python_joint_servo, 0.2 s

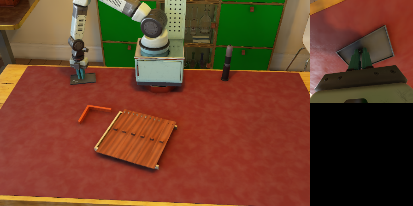R joints 104 58 12 110 -42 15 -50, -30 -468 15, 0 -2 -100, 10 99 -2, 11. Camera 1525 58 1129, -77 -4 -64, -5 100 -1
arm.servo_j([1.811, 1.013, 0.209, 1.926, -0.741, 0.266, -0.880])
arm.gripper.move(0.011)

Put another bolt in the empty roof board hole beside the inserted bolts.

arm.servo_j([1.831, 1.010, 0.213, 1.927, -0.744, 0.269, -0.895])
